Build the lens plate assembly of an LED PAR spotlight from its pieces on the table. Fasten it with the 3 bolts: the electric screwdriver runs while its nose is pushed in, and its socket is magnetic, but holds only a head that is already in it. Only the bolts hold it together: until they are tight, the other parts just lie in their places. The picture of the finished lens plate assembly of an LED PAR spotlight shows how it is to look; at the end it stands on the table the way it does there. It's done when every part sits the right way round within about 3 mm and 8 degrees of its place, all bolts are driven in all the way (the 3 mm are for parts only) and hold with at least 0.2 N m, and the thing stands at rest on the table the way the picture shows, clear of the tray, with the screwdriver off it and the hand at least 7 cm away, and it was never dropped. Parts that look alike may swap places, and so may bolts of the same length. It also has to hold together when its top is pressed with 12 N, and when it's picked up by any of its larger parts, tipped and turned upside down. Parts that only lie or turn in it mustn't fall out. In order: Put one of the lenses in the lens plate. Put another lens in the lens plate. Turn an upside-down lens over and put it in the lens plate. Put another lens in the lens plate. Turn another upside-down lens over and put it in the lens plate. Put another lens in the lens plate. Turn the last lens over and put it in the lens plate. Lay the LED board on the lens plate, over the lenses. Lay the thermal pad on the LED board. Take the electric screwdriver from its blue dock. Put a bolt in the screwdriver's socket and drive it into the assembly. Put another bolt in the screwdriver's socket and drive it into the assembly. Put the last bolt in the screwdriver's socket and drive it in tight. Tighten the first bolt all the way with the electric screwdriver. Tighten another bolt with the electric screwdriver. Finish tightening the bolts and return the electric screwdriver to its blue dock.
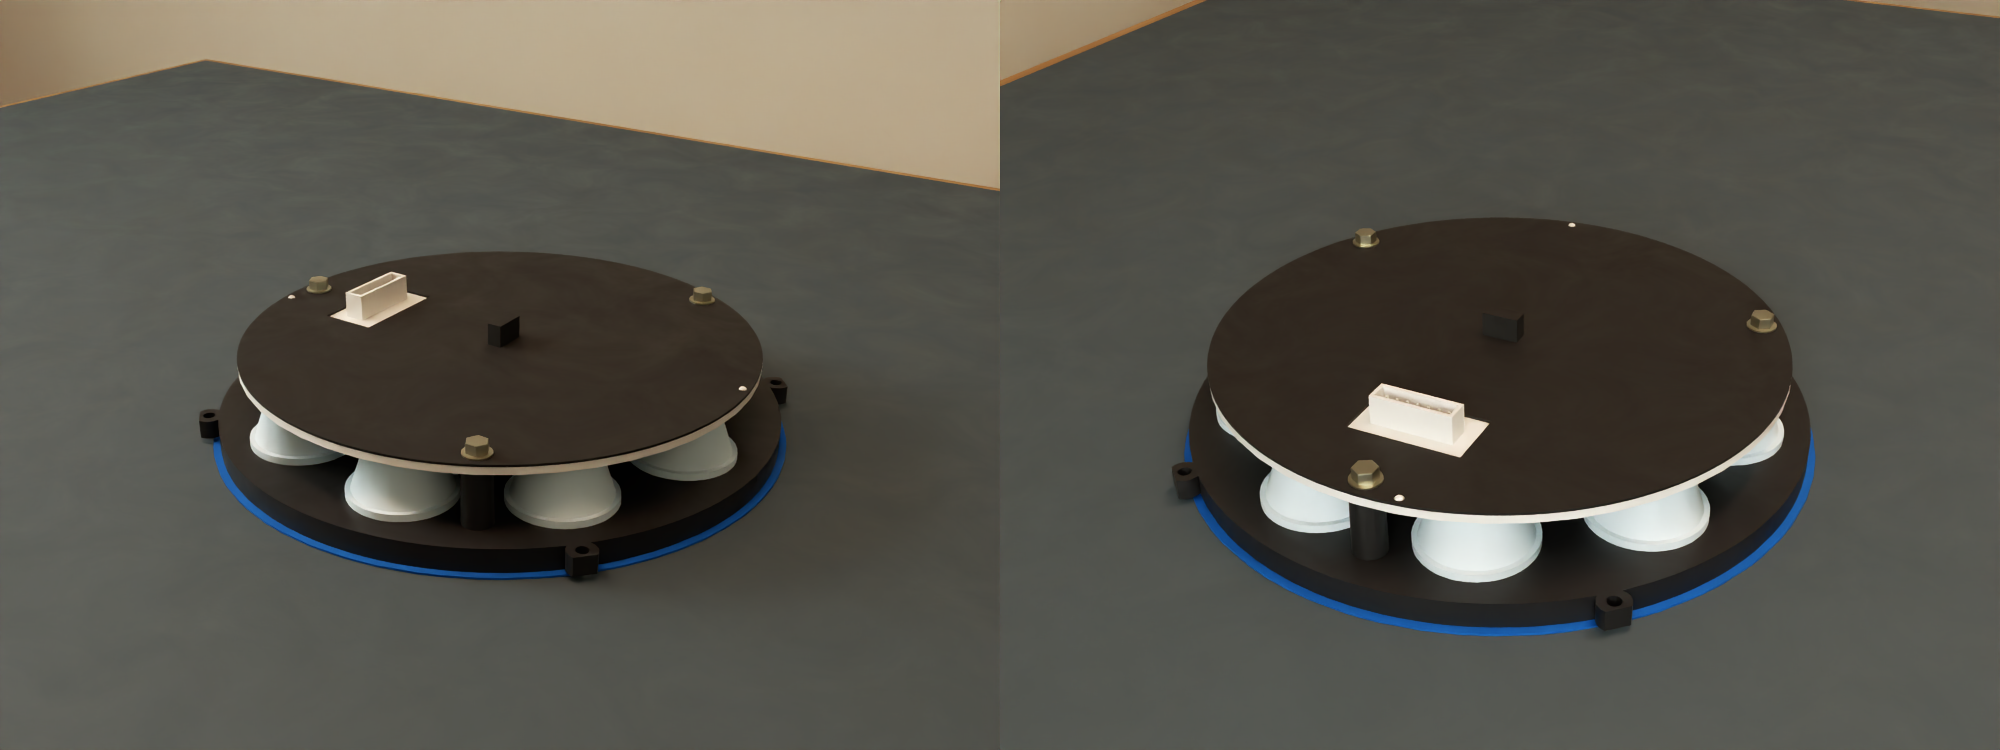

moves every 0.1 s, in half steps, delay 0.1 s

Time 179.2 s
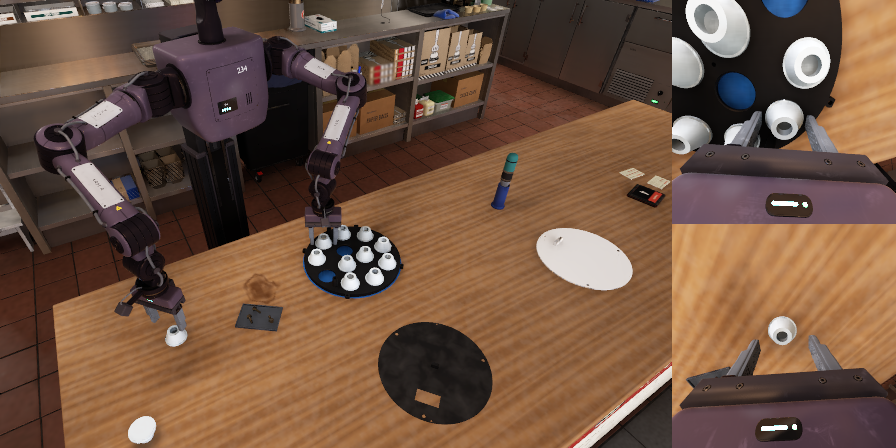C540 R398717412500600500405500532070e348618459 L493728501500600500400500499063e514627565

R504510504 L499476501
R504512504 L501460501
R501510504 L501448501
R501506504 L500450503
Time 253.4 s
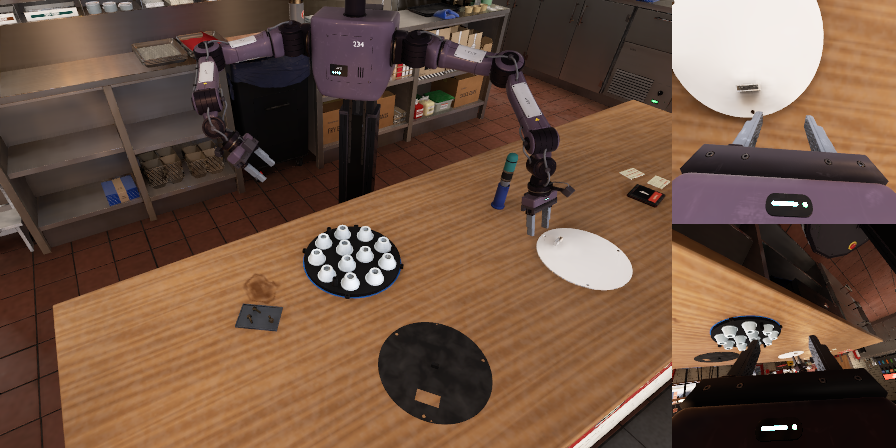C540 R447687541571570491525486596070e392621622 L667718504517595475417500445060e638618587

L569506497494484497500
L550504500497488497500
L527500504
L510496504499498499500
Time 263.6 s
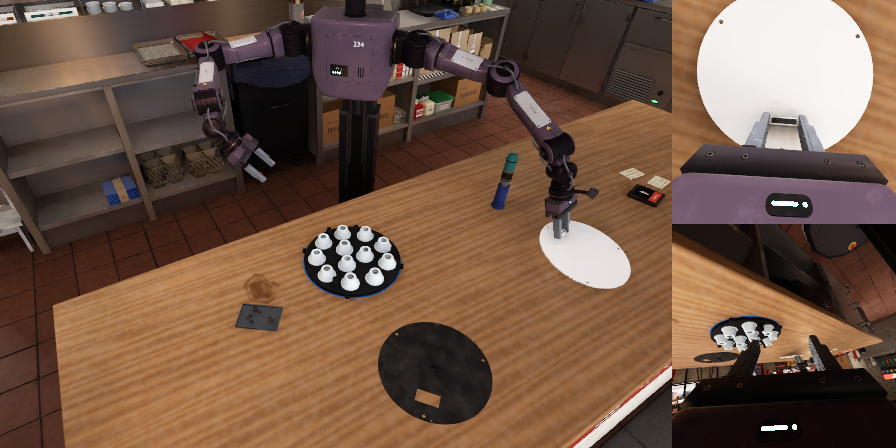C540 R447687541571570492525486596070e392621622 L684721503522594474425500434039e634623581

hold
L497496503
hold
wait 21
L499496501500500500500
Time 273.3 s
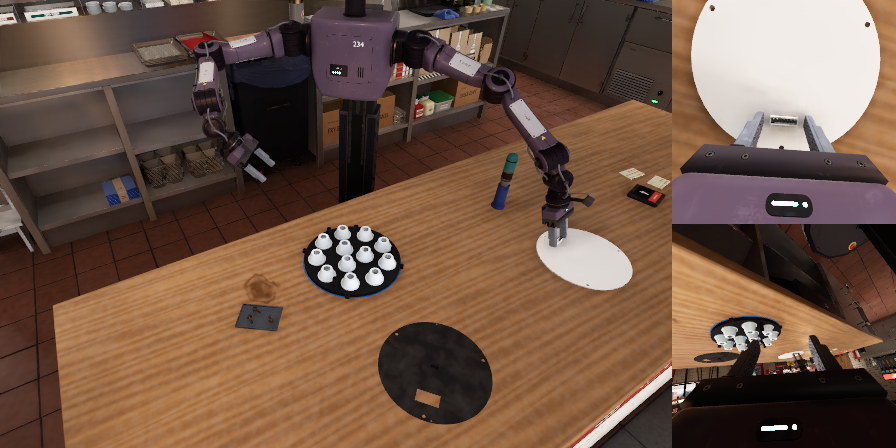C540 R447687541571570492525486596070e392621622 L684728503522594474425500434057e631627578

L486450500499508501503
L476442499497518500496
L467450496494528500500
L462464494494532500494
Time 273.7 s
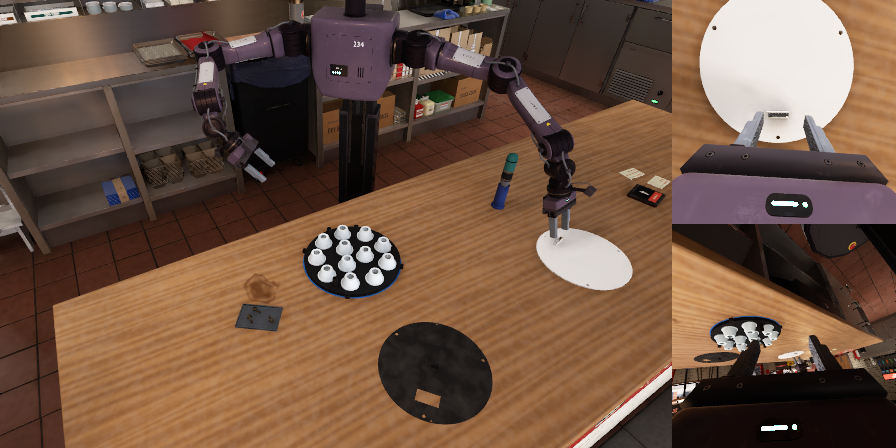C540 R447687541571570492525486596070e392621622 L680718503520594471419499442057e636621584

L462472491494534500500
L460472489493534502500
L460472492493534502500
L459470494493534502495
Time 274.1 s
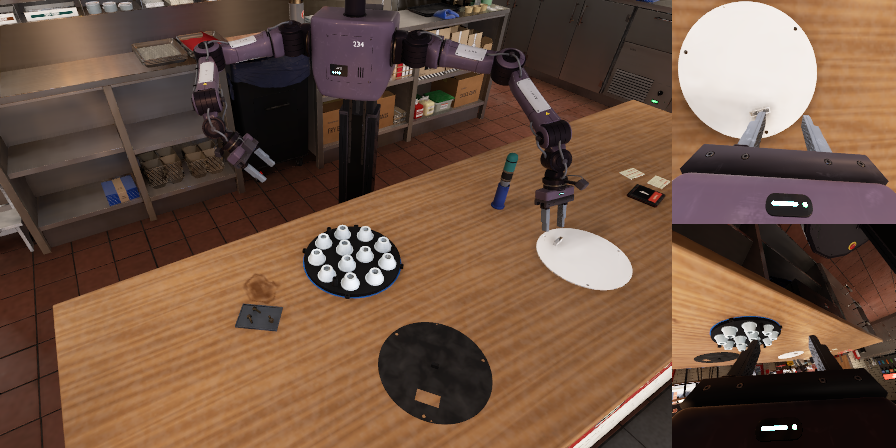C540 R447687541571570492525486596070e392621622 L672711500511592462407496465051e640617591

L459470494493534502500
L460470495494536500500
L460470495494536500500
L459472494493534502496
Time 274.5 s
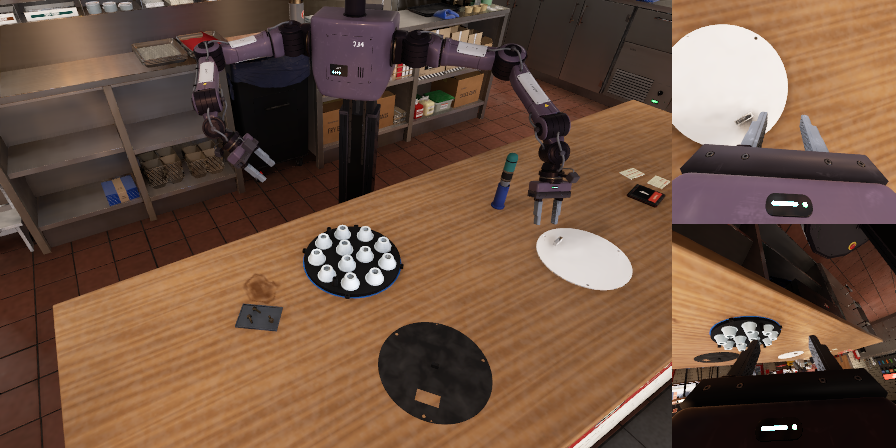C540 R447687541571570492525486596070e392621622 L663705499500590457400495491046e642615596

L459472494493534502500
L457470495493534502500
L459470497493534502500
L462472496494534500495
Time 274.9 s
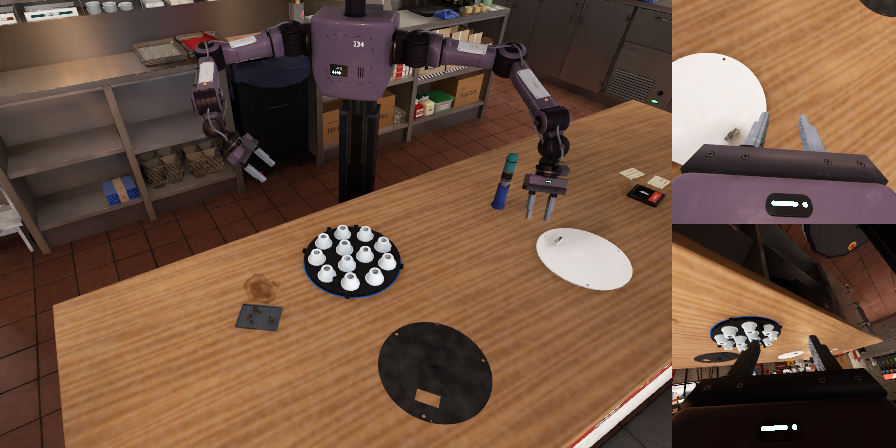C540 R447687541571570492525486596070e392621622 L654699497487588454402495518042e643614599

L459472497494534500500
L457470495493534502500
L459470497493534502500
L459470497494534500496
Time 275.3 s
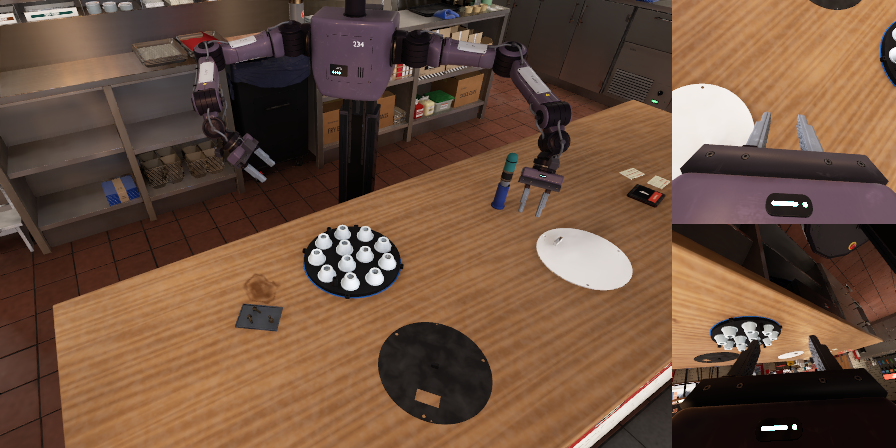C540 R447687541571570492525486596070e392621622 L645693495474585454410496543037e643614599

L458472498494534500500
L458472498493534502500
L463474498493532502500
L466476498494528500497
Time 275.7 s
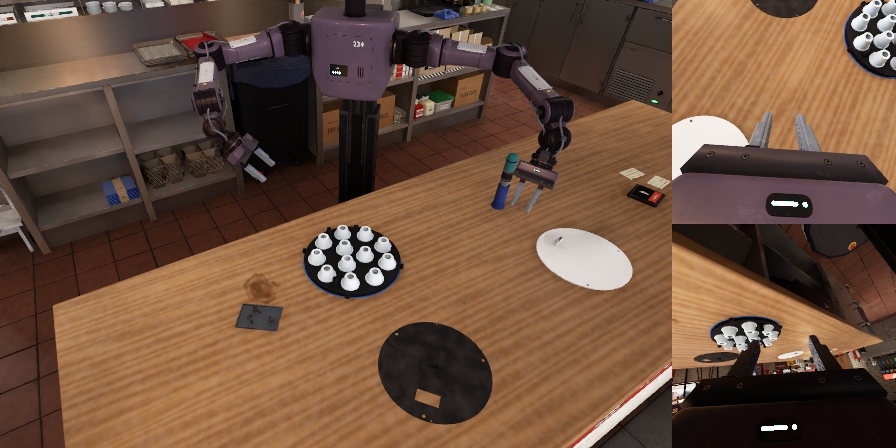C540 R447687541571570492525486596070e392621622 L637688495463583459424498565033e642614596

L473482499497520500500
L484488502497514500500
L492492503
hold
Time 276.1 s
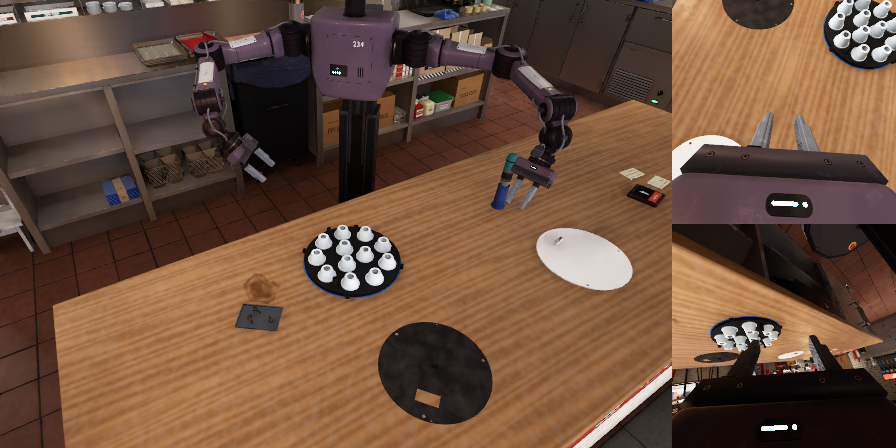C540 R447687541571570492525486596070e392621622 L632685494457582462434500575030e641614593

hold
hold
hold
B497503500
B490511500
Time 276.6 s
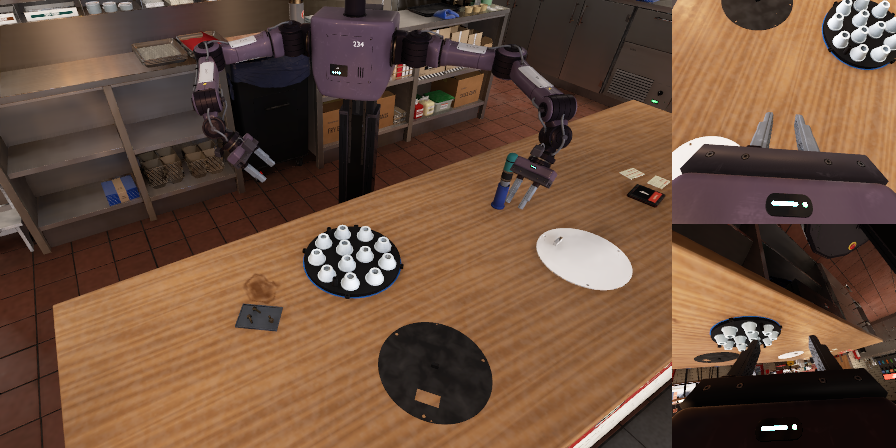C540 R447687541571570492525486596070e392621622 L632684494457582462434500575030e641614593

B480521500
B470530499
B463537499
B459542500
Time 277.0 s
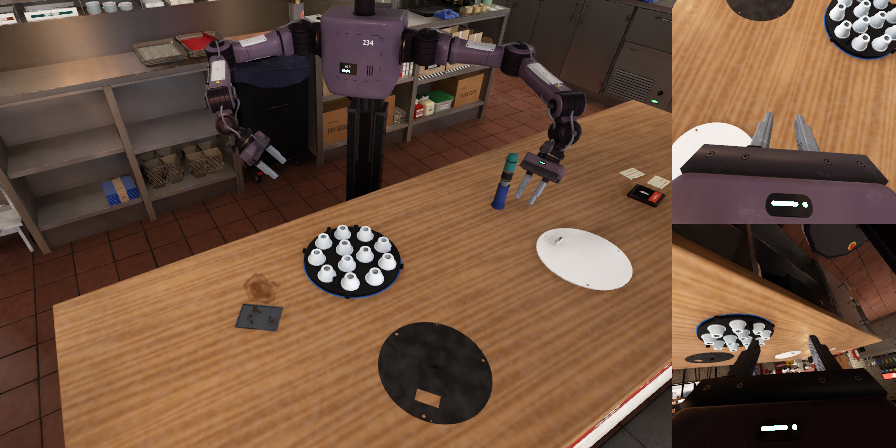C540 R459687549571570492525486596070e402621628 L643684501457582462434500575030e651614599

B459542500
B461540499
B466535499
B473528500
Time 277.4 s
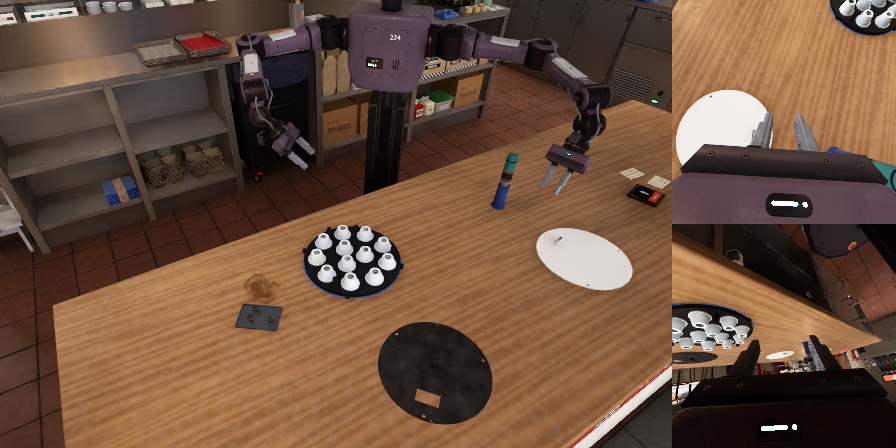C540 R482687562571570491525486596070e424621641 L667685514457582462434500575030e673614611

B482519500
B492508500
hold
hold
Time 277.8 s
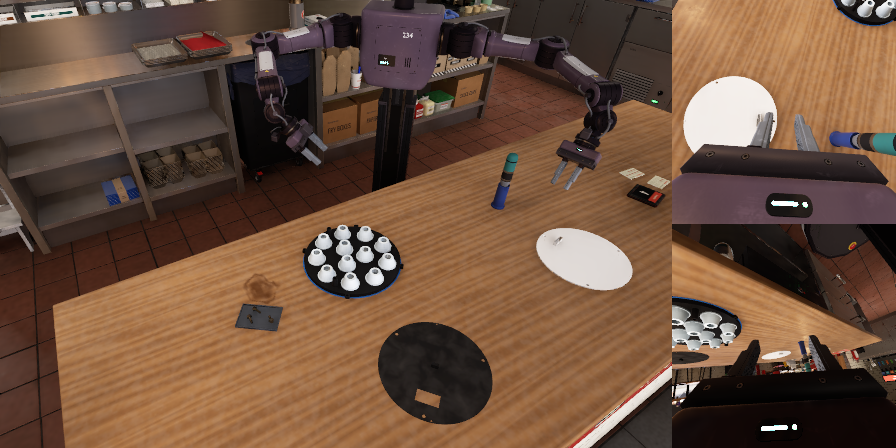C540 R490687566571570491525487596070e435621647 L675684519457582462434500575030e684614617

hold
hold
hold
hold
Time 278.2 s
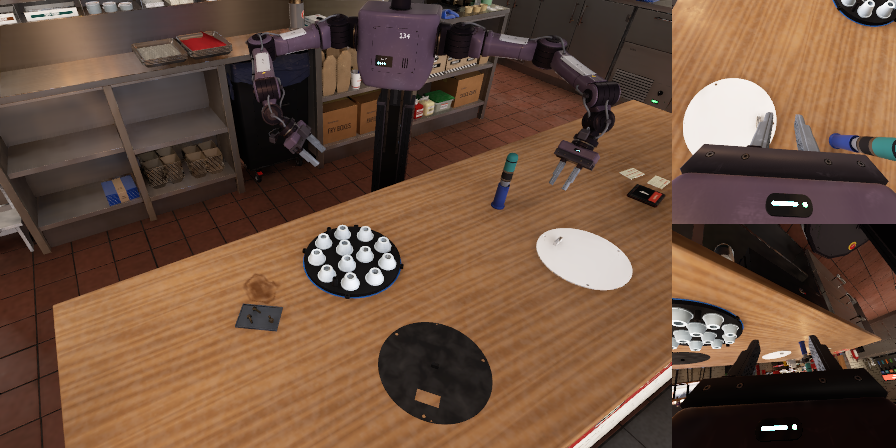C540 R489687566571570491525486596070e435621647 L674684518457582462434500575030e683614617

hold
hold
hold
hold
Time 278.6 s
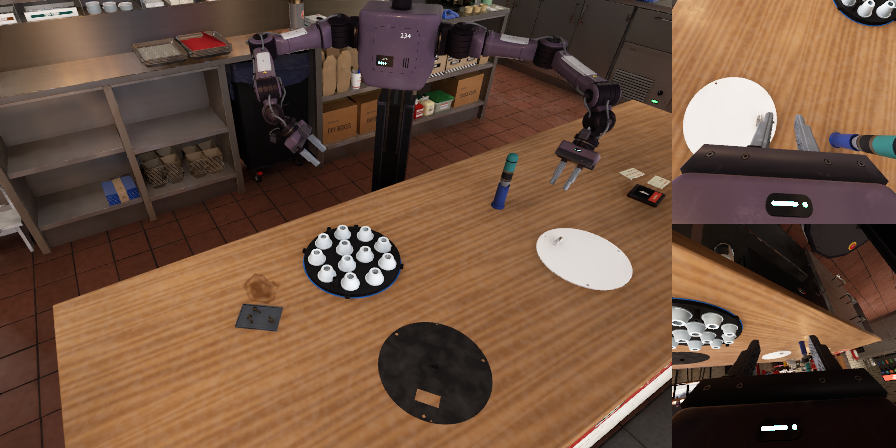C540 R490687566571570491525486596070e435621647 L674684518457582462434500575030e683614617

R500502503 L500502503
R500512503e503514494 L500512503e497516494
R500528503e501530496 L497526503e497532494
R497540503e501544496 L497538503e499544496
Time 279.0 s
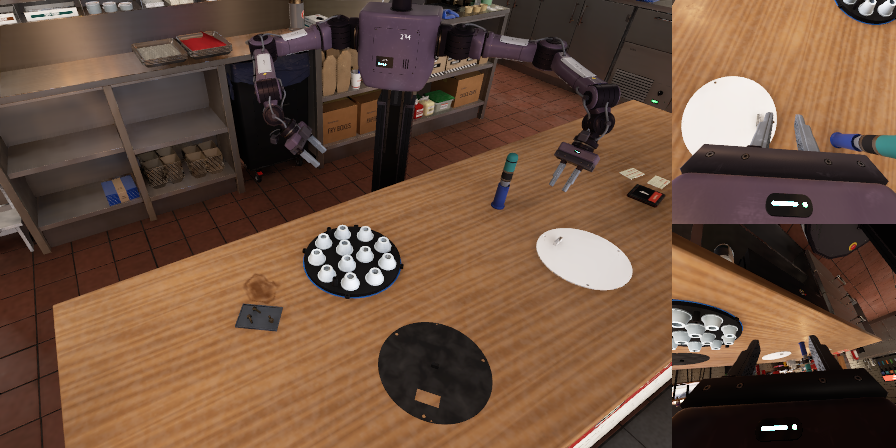C540 R490690566571570491525486596070e435622647 L674687518457582462434500575030e683615617

R497550503e501554496 L499548501e499554496
R500558503e501560496 L500556503e497562494
R499560501e501564496 L499562504e499564496
R499560501e501564496 L499560504e500564497
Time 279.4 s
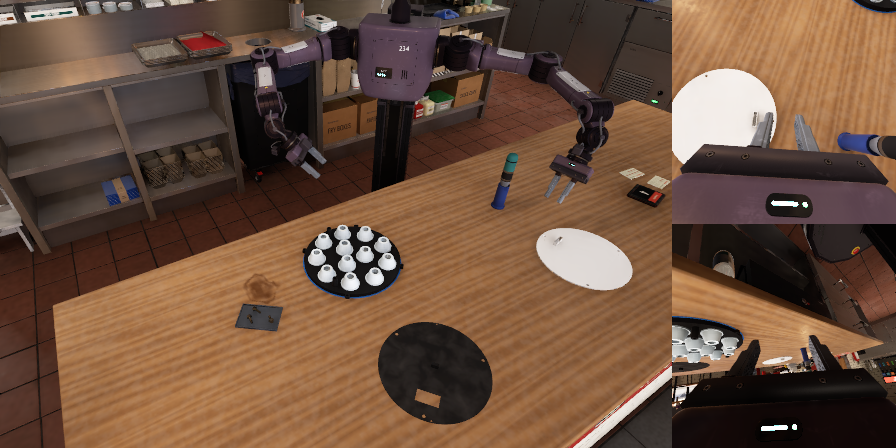C540 R490702566571570491525486596070e435633647 L674699518457582462434500575030e683627617

R500558503e499560496 L499556504e500562497
R500550503e497552497 L499548504e500556497
R499538501e497542497 L499536501e500546497
R499524501e497528497 L499524501e500532497
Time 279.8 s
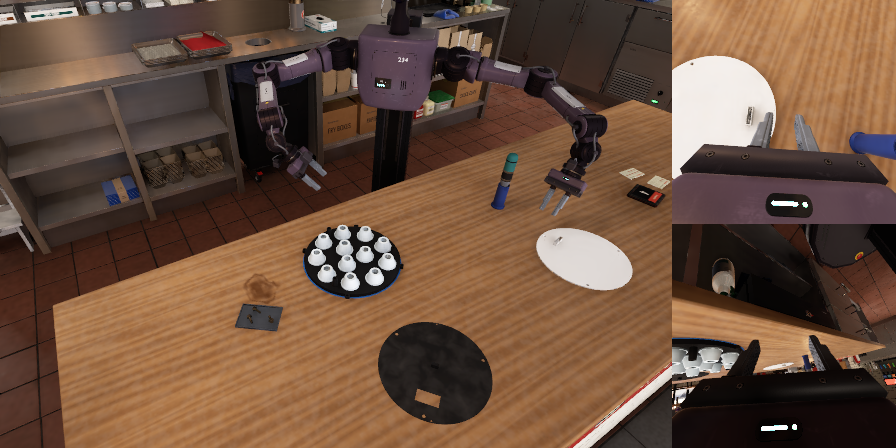C540 R490714566571570491525486596070e436646647 L674711518457582462434500575030e683639617

hold
hold
hold
hold
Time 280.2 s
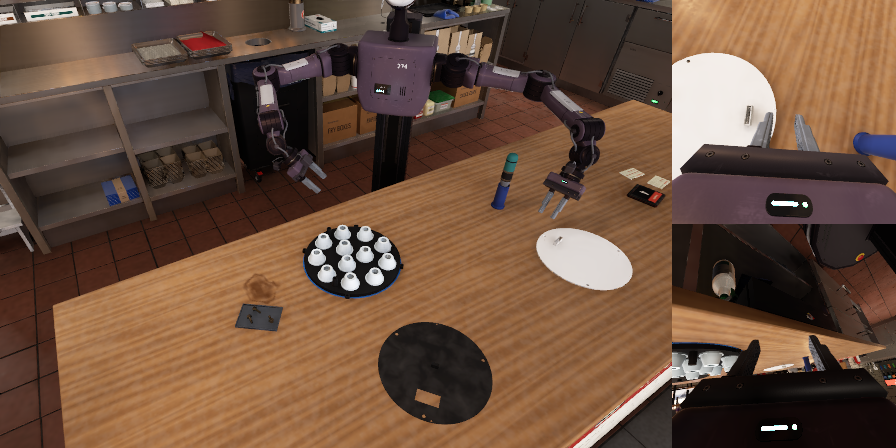C540 R490716566571570491525486596070e435650647 L674713518457582462434500575030e683643617

R499502501
hold
hold
hold
L501500499
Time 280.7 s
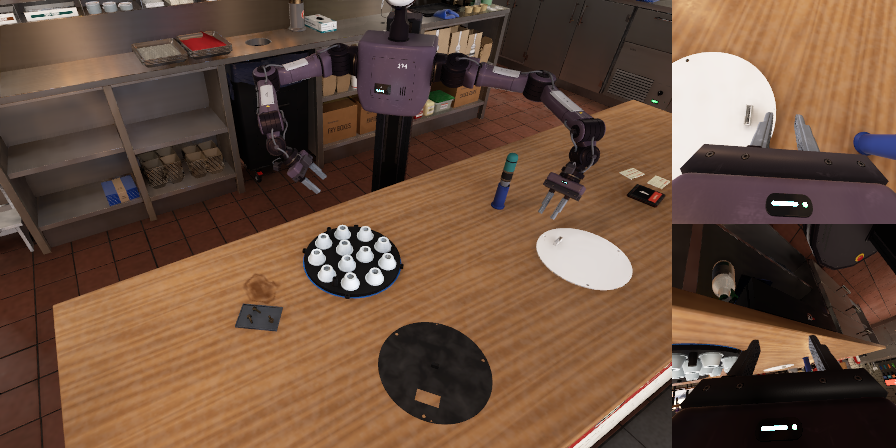C540 R490716566571570491525486596070e435650647 L674713518457582462434500575030e683643617

L505504489
L511510474
L518518461
L518520459
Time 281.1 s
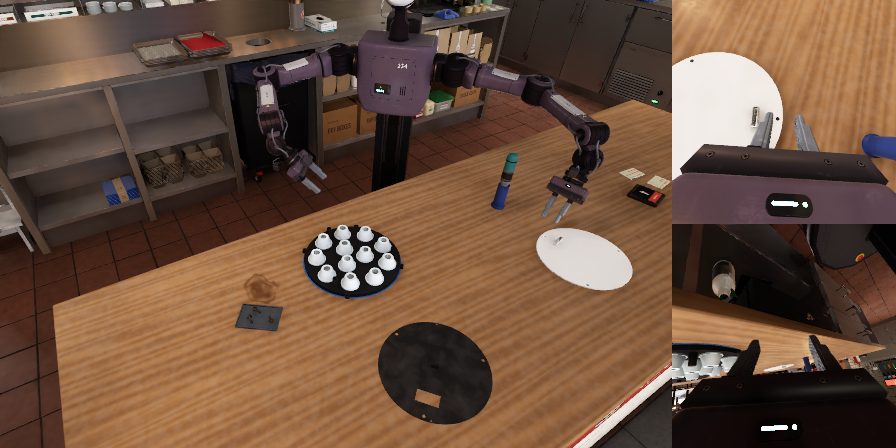C540 R490716566571570491525486596070e435650647 L676715514457582462434500575030e681645612

L514516469e443502420
Re501500496 L512512476501500501500e436494422
L514508477501500499500
L516498474499498496500
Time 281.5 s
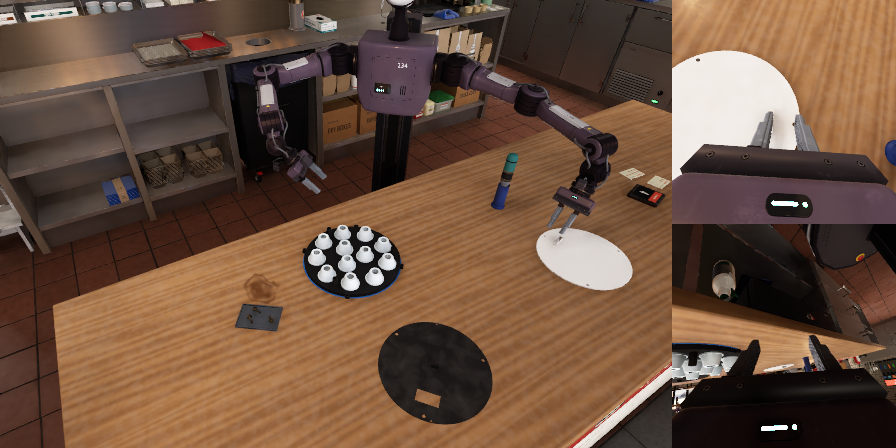C540 R490717566571570491525486596070e435649647 L680720507455582463435498576030e669647595

L511494480
L506502497500500500500
hold
L499500504
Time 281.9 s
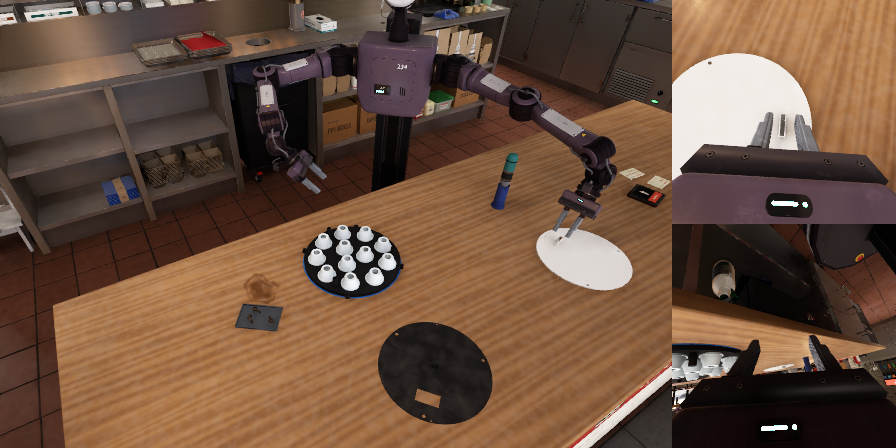C540 R490716566571570491525486596070e435649647 L682720503457582463434500576030e661647587

hold
hold
hold
hold
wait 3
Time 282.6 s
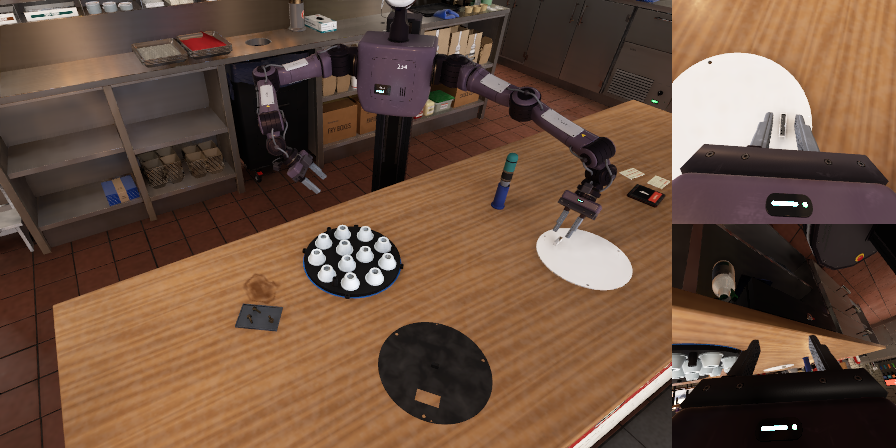C540 R490716566571570491525486596070e435649647 L682720503457582463434500575030e661647587

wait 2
L496498504
L496510504e501504501
L499524504e506508506
L499528504
L497526506
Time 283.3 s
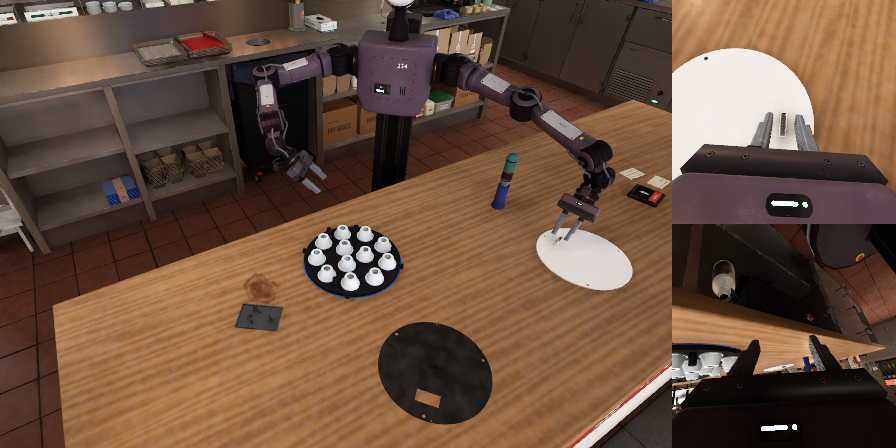C540 R490716566571570491525486596070e435649647 L682724503457582463434500575030e662647588

L497518503
L499510501
L497502503
hold
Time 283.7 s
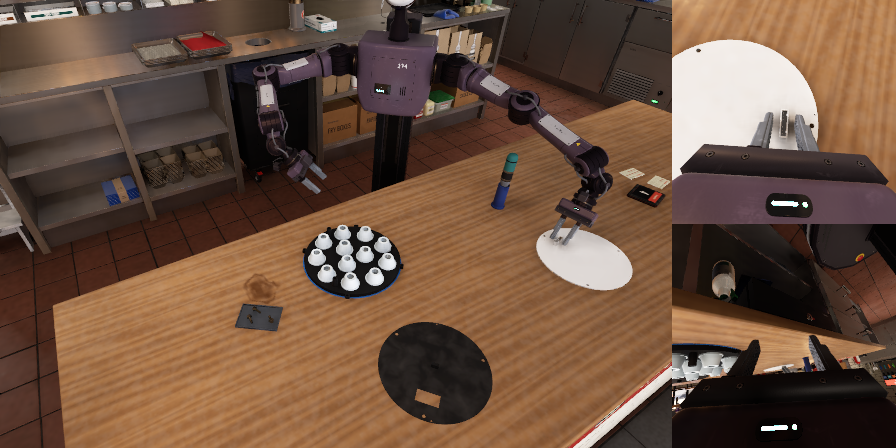C540 R490716566571570491525486596070e435649647 L682728503457582463434500576030e661650588

L499498504500498500500
L499498504500498500470
hold
hold
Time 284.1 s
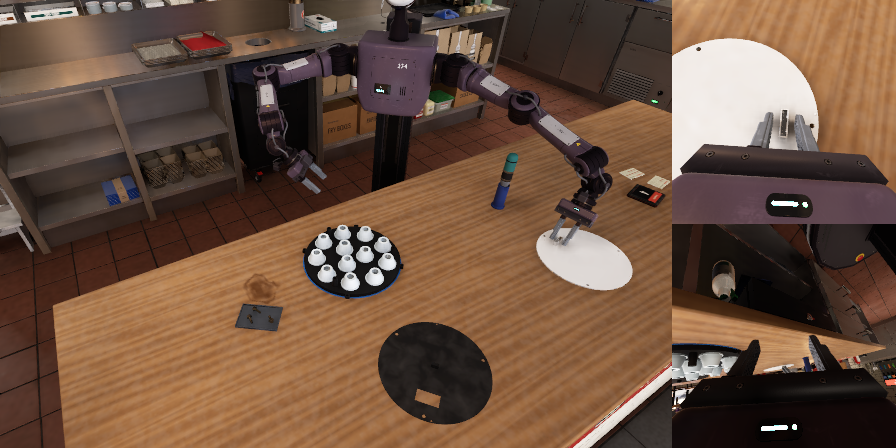C540 R490716566571570491525486596070e435649647 L682728503457582462434500575030e661650588

hold
hold
hold
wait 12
L497492503
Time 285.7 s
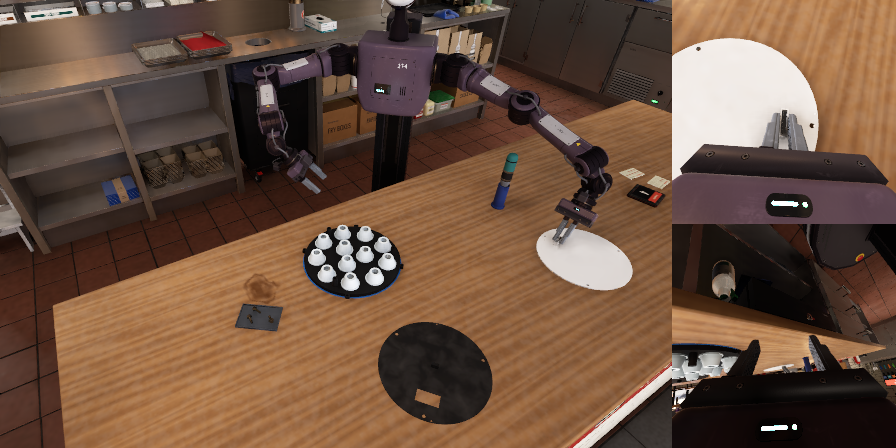C540 R490716566571570491525486596070e435649647 L682728503457582462434499575011e662650588

L497480503e509488505
L497466503
L499460504
L499462504
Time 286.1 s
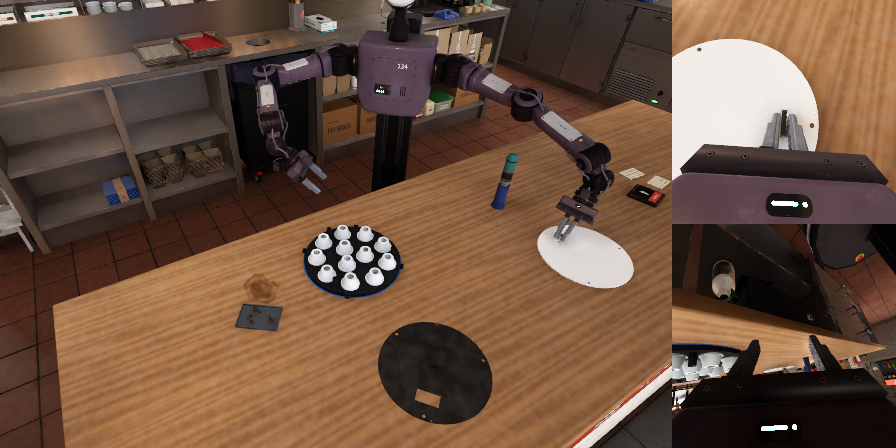C540 R490716566571570491525486596070e435649647 L682724503457582463434499575011e663648589

L497476503
hold
L499496501
hold
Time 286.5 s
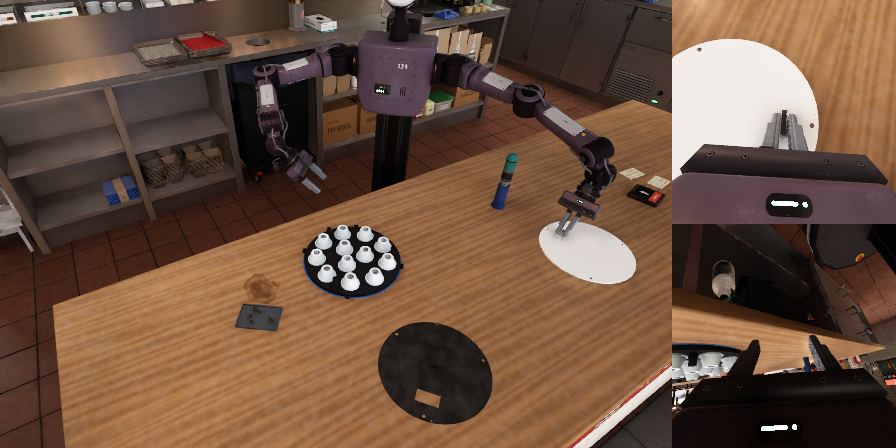C540 R490716566571570491525486596070e435649647 L682721503457582463434499575011e665645590

L499496504497500497500
hold
hold
hold
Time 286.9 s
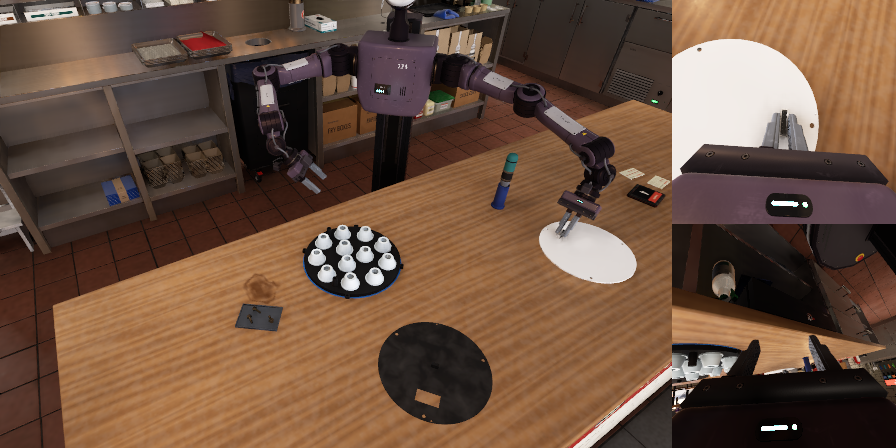C540 R490716566571570491525486596070e435649647 L682721503457582462434500575011e666645591

hold
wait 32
L499492501
L497478503
L490466502
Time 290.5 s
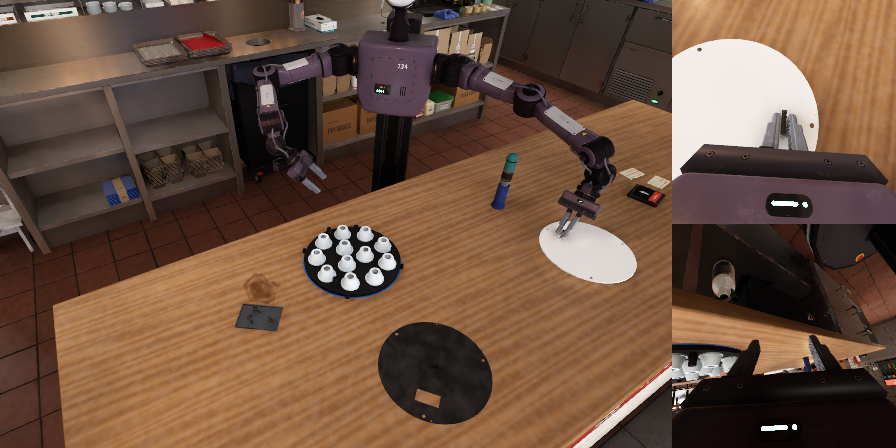C540 R490716566571570491525486596070e435649647 L682720503457582462434500575011e665645591

L463464504
L434466503499502501500
L414472503497504500500
L401484502
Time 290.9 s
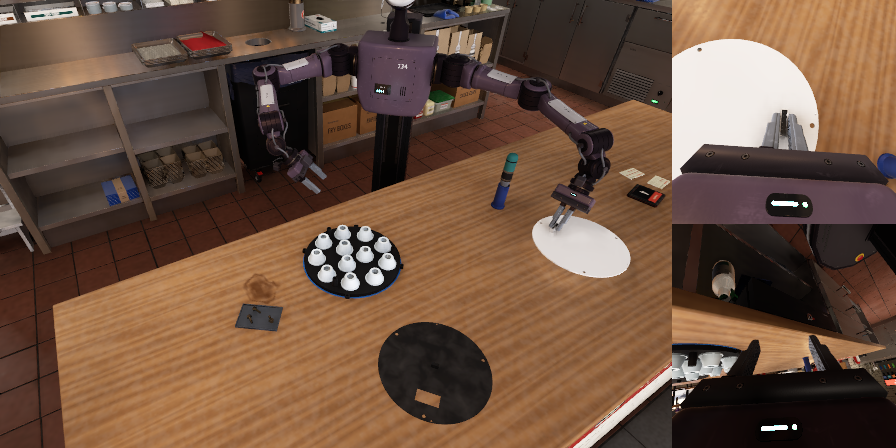C540 R490716566571570491525486596070e435649647 L672713502457582463434500575011e671642597

L397490501
L395492499
L397492501497504500500
L397490501
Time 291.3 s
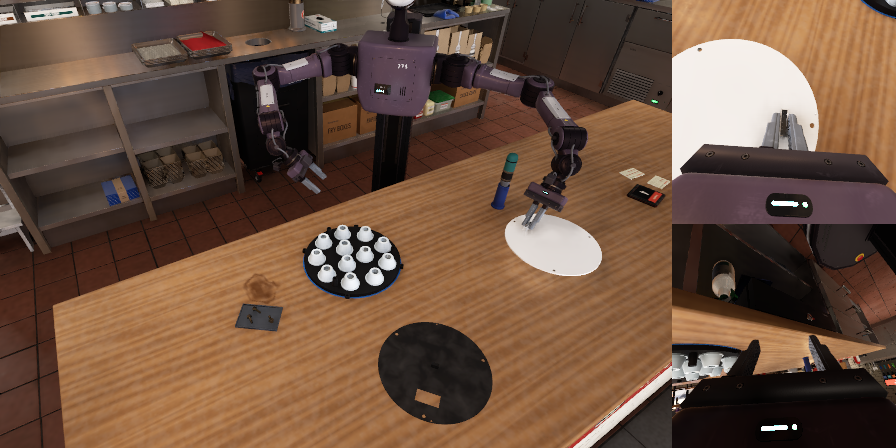C540 R489716566571570491525486596070e435649647 L650712502457582463435500576011e676642603

L397490501e488496483
Re503504494 L395492502500502500500
L395492502e480502472
Re501510496 L397494503499504499500
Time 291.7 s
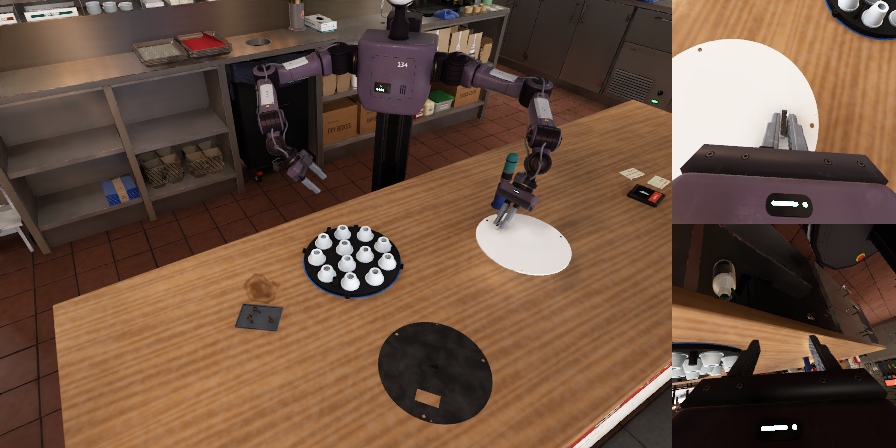C540 R490717566571570491525486596070e435648646 L627711502456582464436500577011e674643601

L397488501e474498467
Re501508496 L398496505
L397488501497502500500e464498460
L398496505
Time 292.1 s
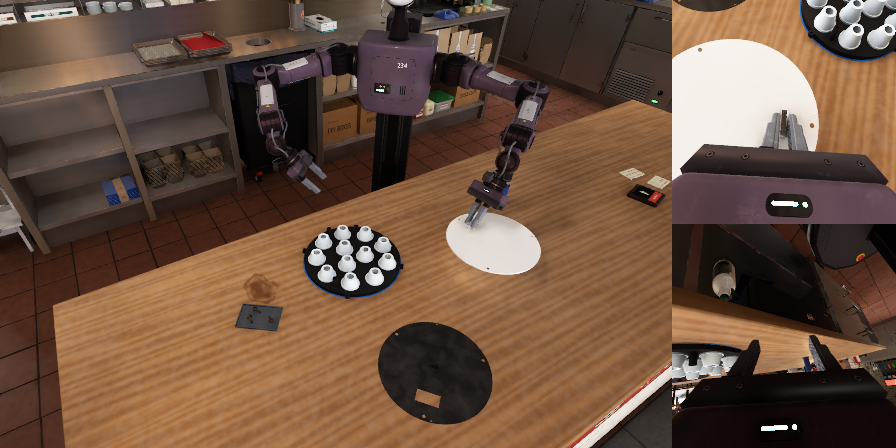C540 R489716566571570491525486596070e435649647 L604710502456582464437500578011e669644595

L398490499497502500500
L400496503
L400492500497502500500
L401492499497504500500
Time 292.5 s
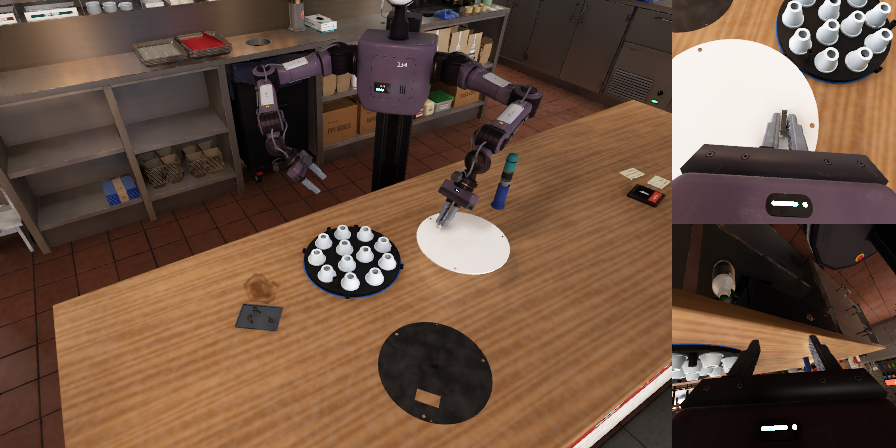C540 R489716566571570491525486596070e435649647 L581709502455582464438500578011e660645587

L401492499e433498457
Re503508494 L398492499
L397492501e423500462
L398494502499502499500
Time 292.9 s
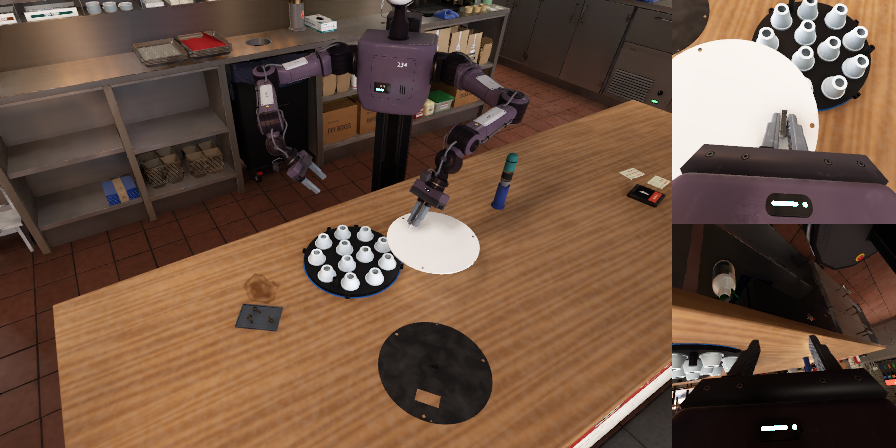C540 R489716566571570491525486596070e435649647 L559709501455582465439500579011e647645578

L398488499497504500500
L400494503
L401490502
L401492502
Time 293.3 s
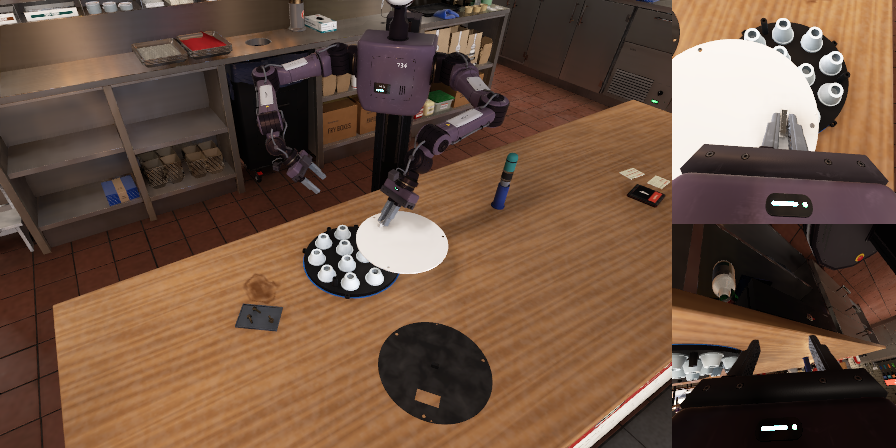C540 R489716566571570491525486596070e435649647 L536708501454582466441500580011e629645572

L400492503497502500500
L401494505
L404494502497502500500
L414498500
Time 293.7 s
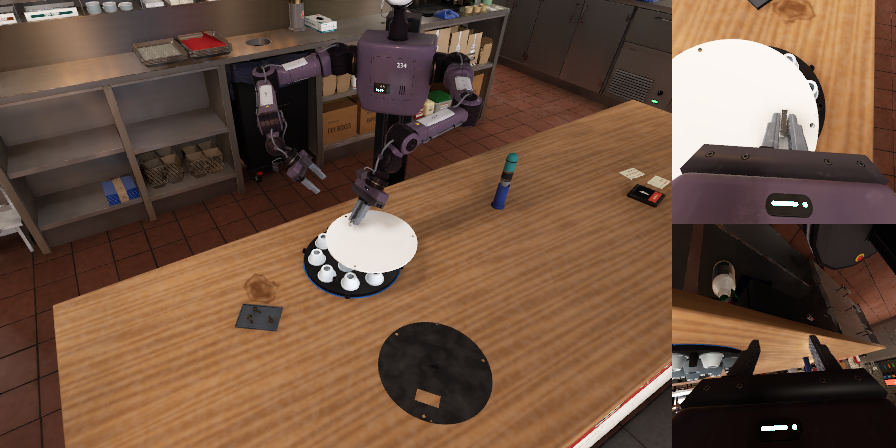C540 R489716566571570491525486596070e435649647 L513707501454582466441500581011e607644570

L441516501
L473534502
L494538500
L504532501
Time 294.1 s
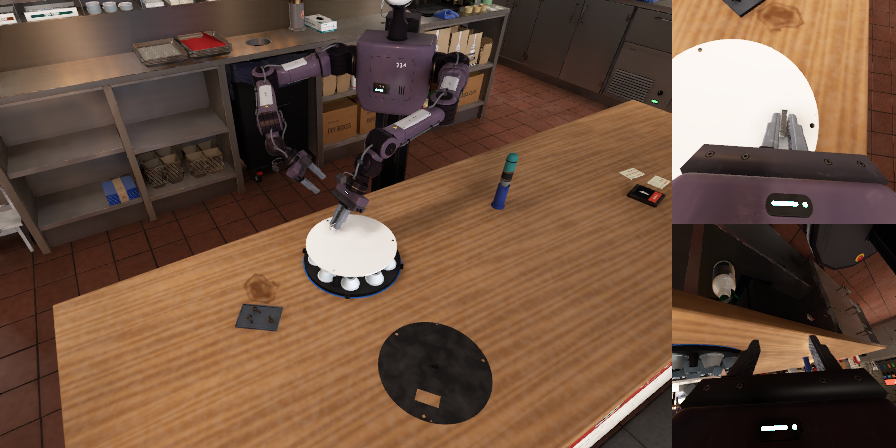C540 R489716566571570491525486596070e435649647 L501712501454582466442501581011e590645574

L506516503499500499500
hold
L503496506
hold
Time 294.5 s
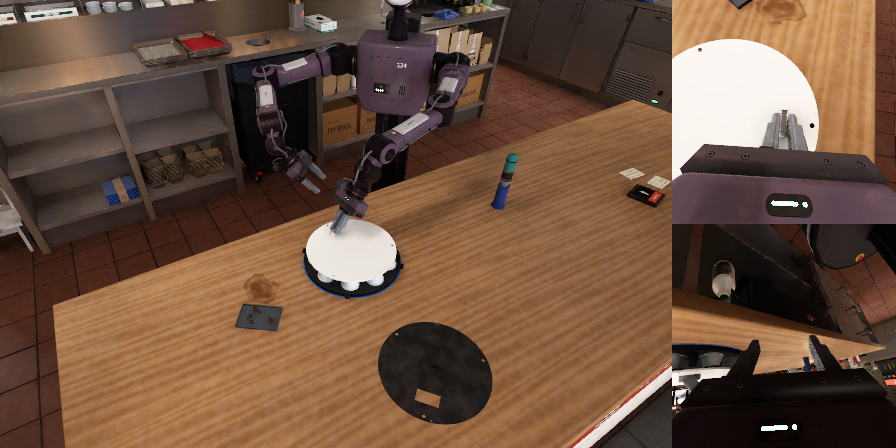C540 R489716566571570491525486596070e435649647 L501716501454582466442501581011e588647575

hold
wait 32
L506500503
L509504503
L509506503
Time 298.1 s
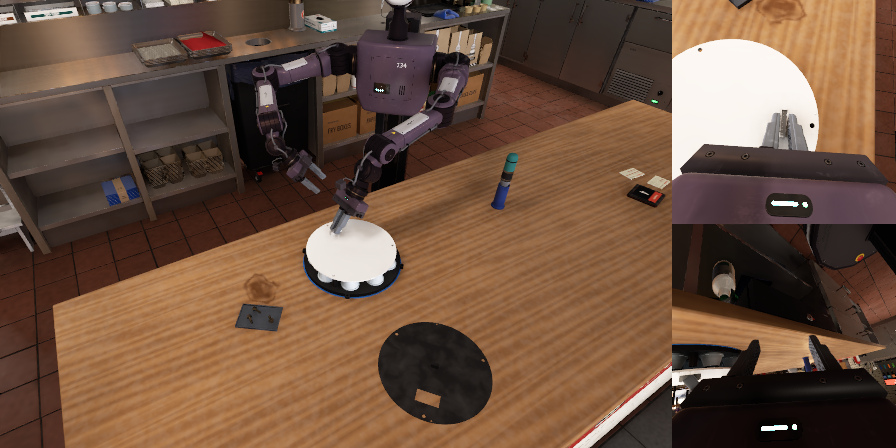C540 R489716566571570491525486596070e435649647 L501716501454582466442501581011e588647575

L507504504497500497500
L504502504
L504500504497500500500
L504500504
